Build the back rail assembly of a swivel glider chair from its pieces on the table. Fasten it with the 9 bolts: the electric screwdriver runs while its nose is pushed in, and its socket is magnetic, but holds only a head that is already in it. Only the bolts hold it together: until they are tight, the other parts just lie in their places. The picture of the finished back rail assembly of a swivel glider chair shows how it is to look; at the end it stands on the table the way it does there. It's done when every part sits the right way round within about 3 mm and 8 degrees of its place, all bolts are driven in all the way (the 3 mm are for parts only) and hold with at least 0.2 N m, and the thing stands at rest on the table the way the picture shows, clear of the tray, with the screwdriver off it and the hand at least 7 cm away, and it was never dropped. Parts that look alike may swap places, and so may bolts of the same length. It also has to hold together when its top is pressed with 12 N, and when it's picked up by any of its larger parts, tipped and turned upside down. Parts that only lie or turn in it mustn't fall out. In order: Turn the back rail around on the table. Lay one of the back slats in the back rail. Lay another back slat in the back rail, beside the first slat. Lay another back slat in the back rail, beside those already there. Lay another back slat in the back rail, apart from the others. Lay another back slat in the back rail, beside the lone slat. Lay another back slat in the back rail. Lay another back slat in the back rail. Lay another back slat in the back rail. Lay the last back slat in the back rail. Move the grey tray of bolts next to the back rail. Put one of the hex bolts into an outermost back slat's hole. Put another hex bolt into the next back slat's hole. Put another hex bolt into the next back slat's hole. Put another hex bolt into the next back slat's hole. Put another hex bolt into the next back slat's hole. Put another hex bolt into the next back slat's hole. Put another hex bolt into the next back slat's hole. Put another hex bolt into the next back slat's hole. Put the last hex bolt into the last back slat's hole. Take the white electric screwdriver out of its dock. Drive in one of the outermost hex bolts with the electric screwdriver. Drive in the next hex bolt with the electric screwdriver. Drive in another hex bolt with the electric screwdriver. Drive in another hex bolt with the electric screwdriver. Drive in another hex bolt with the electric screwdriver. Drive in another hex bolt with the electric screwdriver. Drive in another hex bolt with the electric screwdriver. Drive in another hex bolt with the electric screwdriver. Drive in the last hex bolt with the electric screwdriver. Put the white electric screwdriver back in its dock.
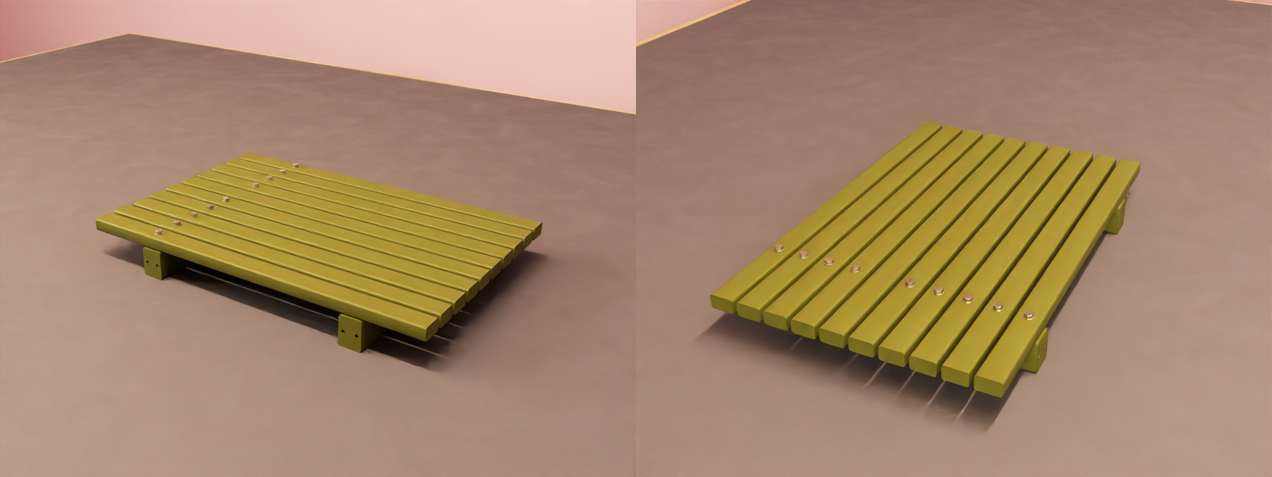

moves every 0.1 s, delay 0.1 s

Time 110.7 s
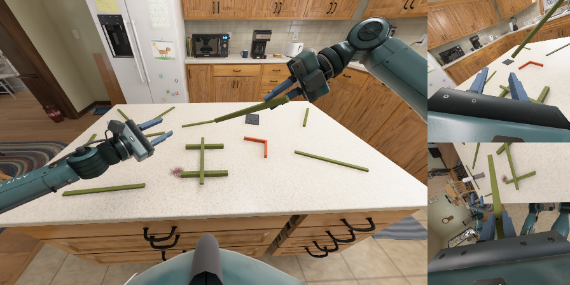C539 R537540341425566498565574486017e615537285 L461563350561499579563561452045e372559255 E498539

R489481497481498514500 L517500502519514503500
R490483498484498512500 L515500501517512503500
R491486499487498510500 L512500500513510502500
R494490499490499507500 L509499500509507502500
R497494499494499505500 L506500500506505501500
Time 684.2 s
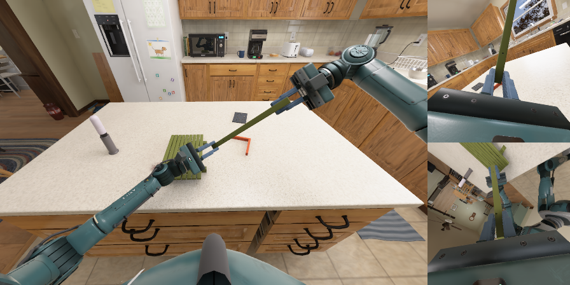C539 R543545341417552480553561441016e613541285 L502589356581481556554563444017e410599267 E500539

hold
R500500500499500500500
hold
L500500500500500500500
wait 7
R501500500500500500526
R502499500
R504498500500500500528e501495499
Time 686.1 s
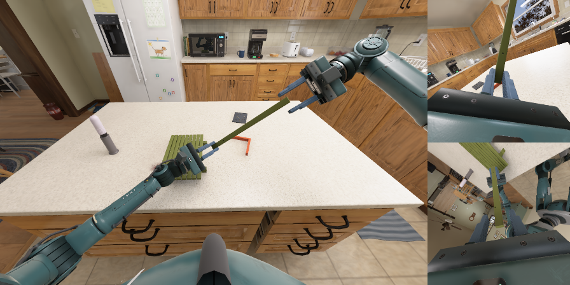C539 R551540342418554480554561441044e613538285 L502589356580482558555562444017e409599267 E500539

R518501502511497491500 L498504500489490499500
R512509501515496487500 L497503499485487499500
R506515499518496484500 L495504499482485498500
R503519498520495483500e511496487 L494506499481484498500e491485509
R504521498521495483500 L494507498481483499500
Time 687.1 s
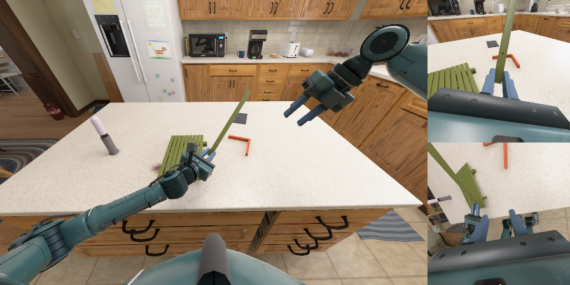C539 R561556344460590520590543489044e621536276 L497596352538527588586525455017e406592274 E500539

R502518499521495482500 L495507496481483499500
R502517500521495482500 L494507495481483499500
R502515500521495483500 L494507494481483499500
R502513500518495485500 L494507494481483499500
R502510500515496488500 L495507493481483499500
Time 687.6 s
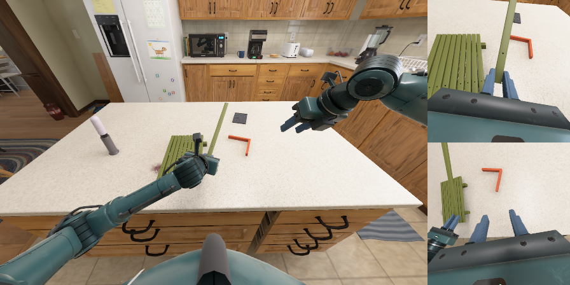C539 R563564344485584552599511509044e625538268 L495600349512558581597510478017e418594280 E500539

R501507500511498491500 L495508492481483499500
R501505499507499494500 L496508492482484499500e527502506
L496510493485487499500
R500501500 L497514494489490499500
L498519496493493499500
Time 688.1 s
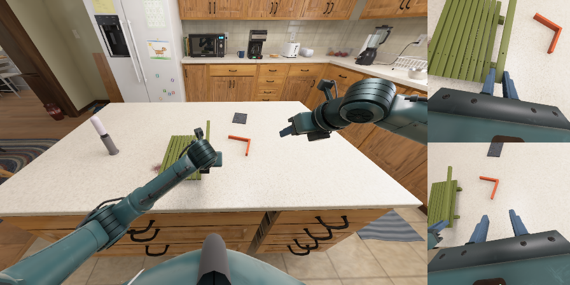C539 R564566345493577563599498513044e627539266 L493604344493581558600505504017e432594285 E500539

L499522498496496500500
L500522499
L500519499
L500514500
L500509500
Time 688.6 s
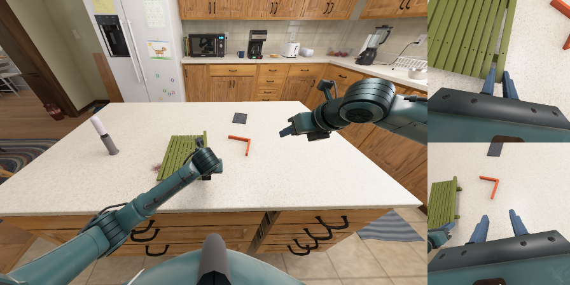C539 R564566345493577563599498513044e627539266 L492615343491584554599506509017e434597282 E500539

hold
hold
hold
L500500500
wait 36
L500501500
L500503500
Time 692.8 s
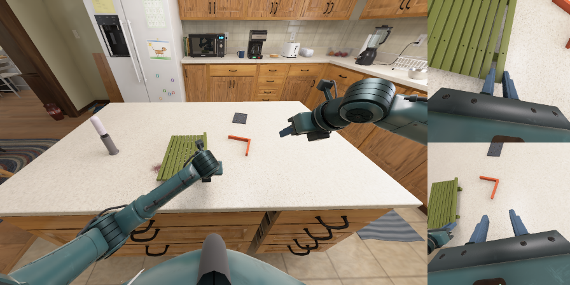C539 R564566345493577563599498513044e627539266 L492617343491584554599505508017e433598281 E500539

L500505500500500499500
L500506500
L500505500
L501505500500499500500
L501505500
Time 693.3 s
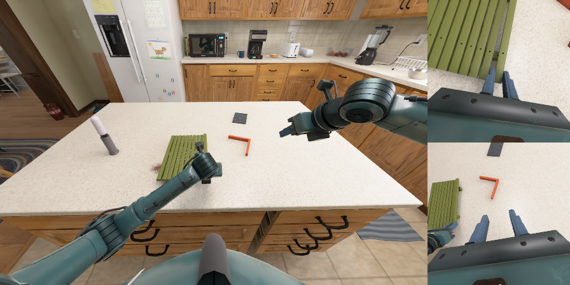C539 R564566345493577563599498513044e627539266 L493619343491584553600505509017e433598280 E500539

L500504500
L500503500
L500503500
L500503500
L500503500
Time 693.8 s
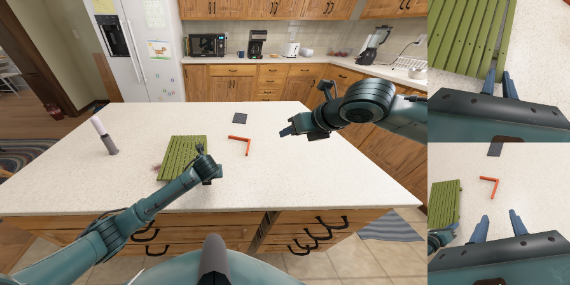C539 R564566345493577563599498513044e627539266 L493621343491584553599504509017e433599279 E500539

L500503500
hold
L500500500500500500500
hold
L500500500499500500500
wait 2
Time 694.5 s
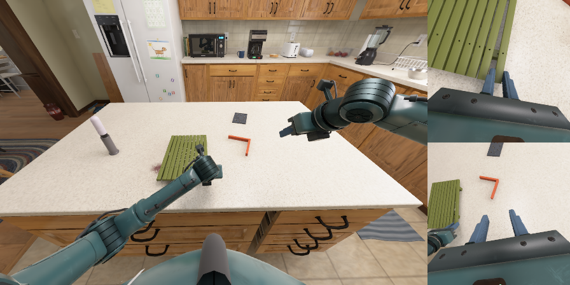C539 R564566345493577563599498513044e627540266 L493622343491584554599505509017e432599279 E500539

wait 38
L501500500499500500515
L501500500499500500504
hold
L500499500
L500498500
L500495500
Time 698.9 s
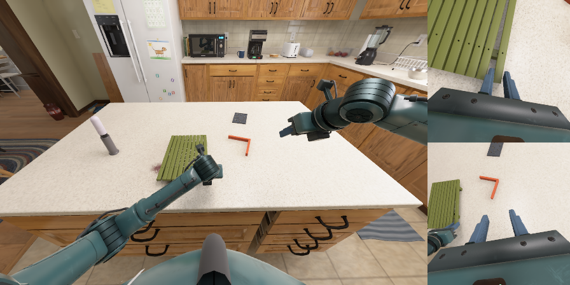C539 R564566345493577563599498513044e627539266 L493622343491584553599505509021e433599280 E500539

L500493500
L500491500
L501490499500501500500
L504492498500504500500
L507496498500505501500
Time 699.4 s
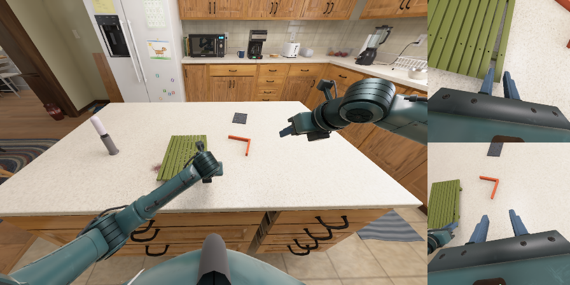C539 R564566345493577563599498513044e627539266 L493618343492584553600505509021e433598281 E500539

L511499499
L514500500500501500500
L517501500
L516503500
L510506501
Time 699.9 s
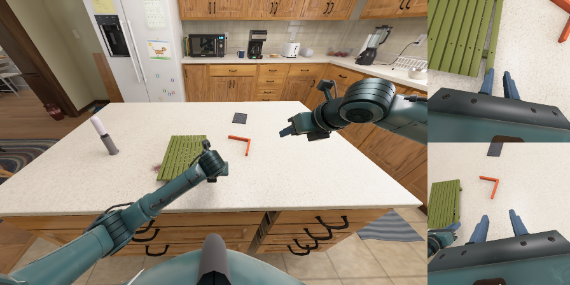C539 R564566345493577563599498513044e627539266 L499617343494584553600505504021e437597283 E500539

L503508501
L500509500
L498508500
L495505500
L492502500
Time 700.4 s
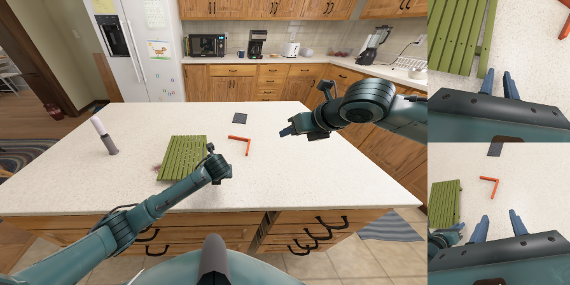C539 R564566345493577563599498513044e627539266 L502621343494584553600505504021e438597282 E500539

L491500500
L492500500
L494500500
L496500500
hold
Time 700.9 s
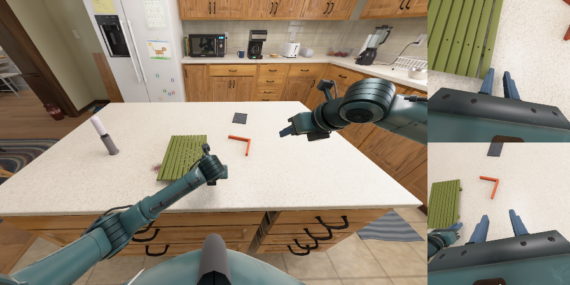C539 R564566345493577563599498513044e627539266 L498621343494584553600505504021e435598281 E500539

hold
hold
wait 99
L501498500
L501495500
L501487500
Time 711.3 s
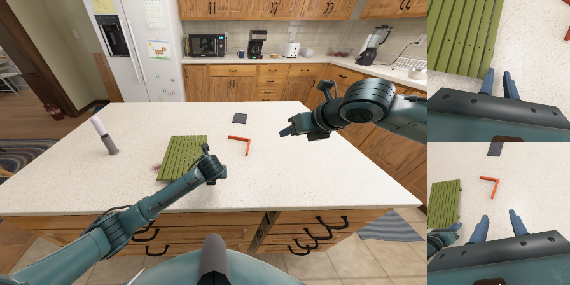C539 R564566345493577563599498513044e627539266 L497621343494584553600505504021e435598281 E500539

L501478499500500500505
L495469499501501500500e501494507
L486464499501502500506
L475464500501502500500
L467466500502503500505
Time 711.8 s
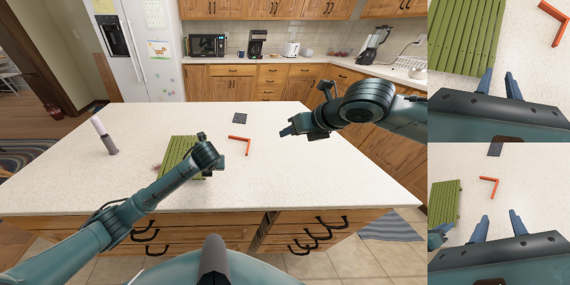C539 R564566345493577563599498513044e627540266 L494606342495584555600505502029e434595284 E500539

L461469500502504500500
L458471499502504500506
L458471499502504500500e469492495
L458470500502504500505
L458469499502504500500e456476497
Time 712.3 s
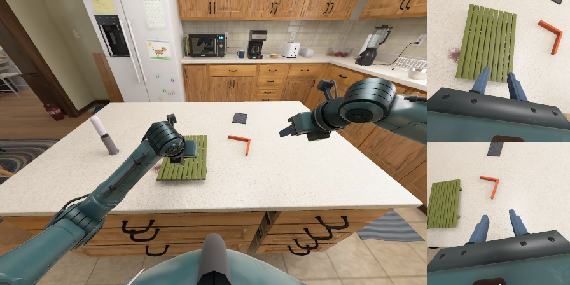C539 R564566345493577563599498513044e627540266 L472589342499581558600504495044e418590284 E500539

L458469498503503500500e445463496
L457470499503503500500
L456472500502504500500
L460474501502504500500e467480483
L465477502502503500500e468475483
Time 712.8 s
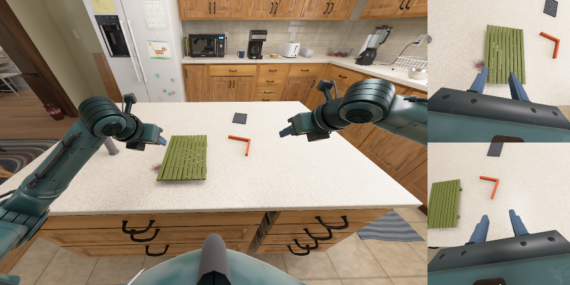C539 R564567345493577563599498513044e627540266 L449573342504578562599505488045e395576280 E500539

L474482501501502500500
L482488501501502500500
L491495500
hold
L500499500
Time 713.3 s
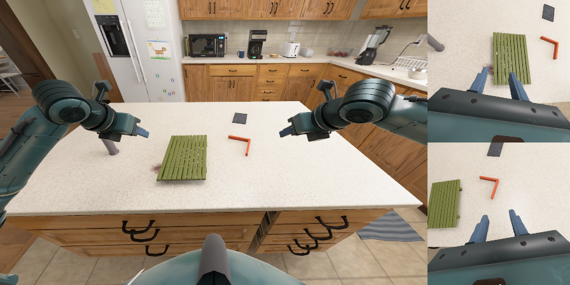C539 R564567345493577563599498513044e627540266 L439567342506577563599505484045e384568273 E500539

hold
hold
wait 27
B500499500
B499498501
B499496502
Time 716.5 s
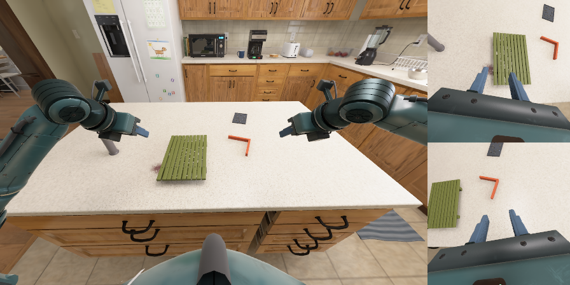C539 R564567345493577563599498513044e627540266 L439566342506577563599505485045e384568273 E500539

L500500500 B498495502
B498494503
B498493504
B497491504
B496489504
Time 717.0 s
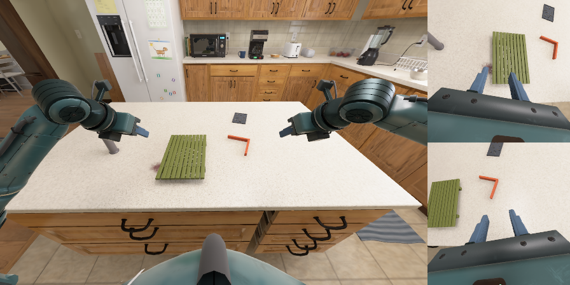C539 R564567345493577563599498513044e626540266 L439566342506577563599505485045e384568274 E500539

B496488505
B496487506
B496486507
B495485507
B495483508
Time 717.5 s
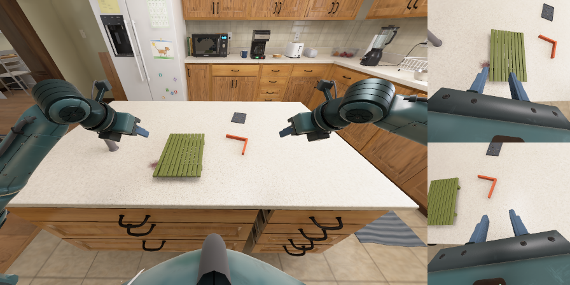C539 R564567345493578563599498513044e626540266 L439567342506577563599505485045e384568274 E500539

B494482508
B494481509
B493480509
B493478510
B493477511
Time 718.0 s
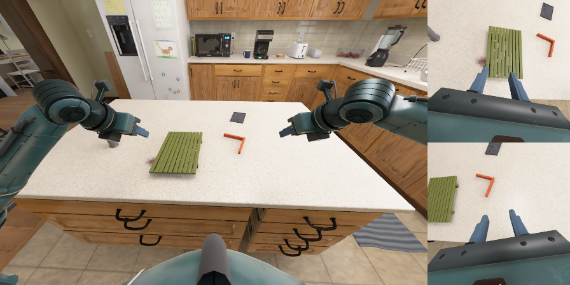C539 R564567345493578563599498513044e626540266 L439567342506577563599505485045e383568274 E500539

B493476511
B492475511
B491474512
B491473513
B491471513
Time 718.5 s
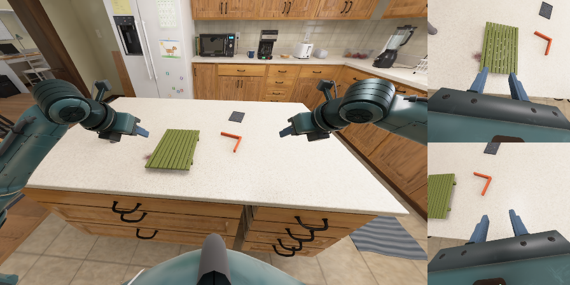C539 R564567345493577563599498513044e625540266 L439566342506577563599505485045e383568274 E500539

B491470513
B491469514
B490469515
B490468515
B490467515
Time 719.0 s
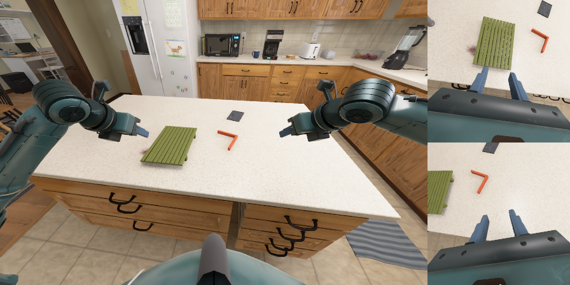C539 R564567345493578563599498513044e625540266 L439567342506577563599505485045e383568274 E500539

B490466515
B489465516
B488465516
B488464517
B489463517
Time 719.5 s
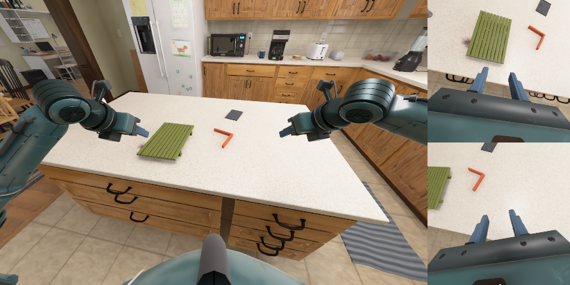C539 R564567345493577563599498513044e625540266 L439566342506577563599505485045e383568275 E500539

B489462517
B488462517
B488462518
B488461518
B488460518
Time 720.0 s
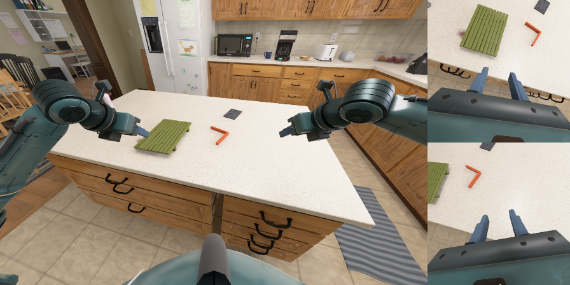C539 R564566345493577563599498513044e625540266 L439566342506577564599505485045e383568275 E500539

B487460519
B487459519
B487459519
B487458519
B487459519
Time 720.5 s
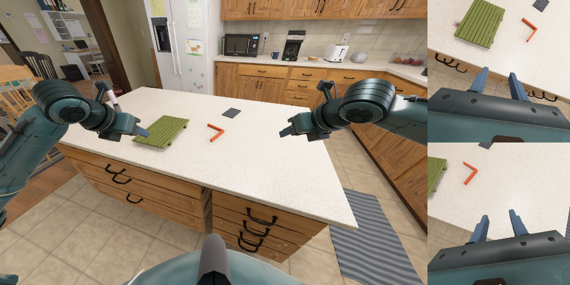C539 R564567345493578563599498513044e625540266 L439566342506577563599505485045e382568275 E500539

B487458519
B488458519
B487458519
B487458519
B487458519
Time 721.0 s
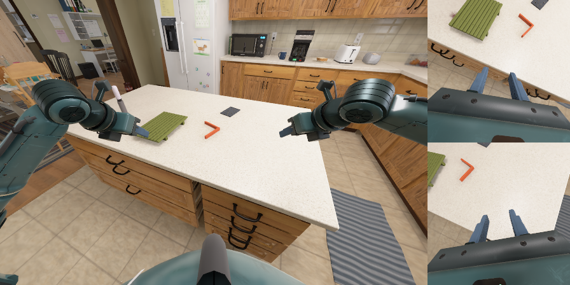C539 R564567345493578563599498513044e625540266 L439567342506577563599505485045e382568275 E500539

B487458519
B487458520
B487458520
B487458519
B487458519
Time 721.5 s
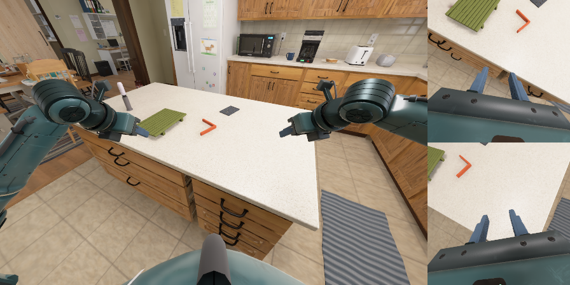C539 R564567345493578563599498513044e625540266 L439567342506577563599505485045e382568275 E500539

B487458519
B487459519
B487459519
B488459518
B488460518
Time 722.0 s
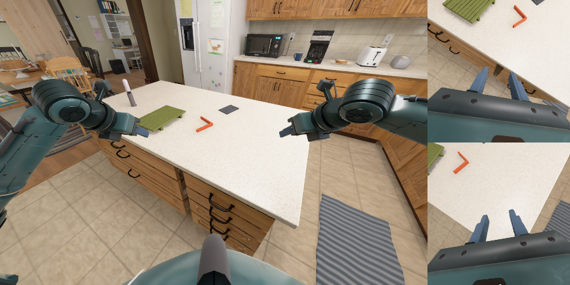C539 R564567345493577563599498513044e625540266 L439566342506577564599505485045e382568275 E500539

B488460518
B487461518
B488461518
B488462518
B488462517
